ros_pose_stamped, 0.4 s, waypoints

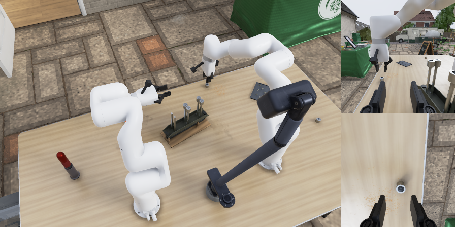R 637 -242 98, -1 0 -100, 100 -5 -1, 42. L 532 65 200, 1 -100 0, -100 -1 0, 42. Camera -383 346 1256, 57 -19 -80, -35 -94 -2
right_pose: {position: {x: 0.6371, y: -0.2423, z: 0.0979}, orientation: {x: -0.723, y: -0.690, z: 0.002, w: 0.004}}
right_gripper: {position: 0.0420}
left_pose: {position: {x: 0.5316, y: 0.0653, z: 0.2003}, orientation: {x: 0.501, y: -0.498, z: 0.502, w: 0.498}}
left_gripper: {position: 0.0418}

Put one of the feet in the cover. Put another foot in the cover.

right_pose: {position: {x: 0.6427, y: -0.2519, z: 0.0381}, orientation: {x: -0.708, y: -0.706, z: 0.000, w: 0.000}}
left_pose: {position: {x: 0.5317, y: 0.0655, z: 0.2003}, orientation: {x: 0.501, y: -0.498, z: 0.502, w: 0.499}}
